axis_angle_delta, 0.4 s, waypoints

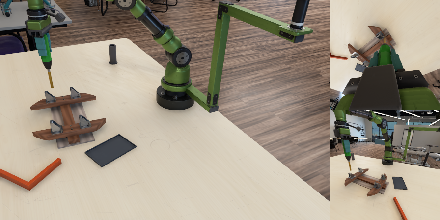R 482 -172 244, -1 1 -100, -51 -86 0, 34. Camera 602 977 674, -42 -74 -54, -88 47 3

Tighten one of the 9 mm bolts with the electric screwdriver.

position: 0.3 0.5 -2.2; rotation: 0.02 -0.03 1.00 1.1; gripper: 0.0
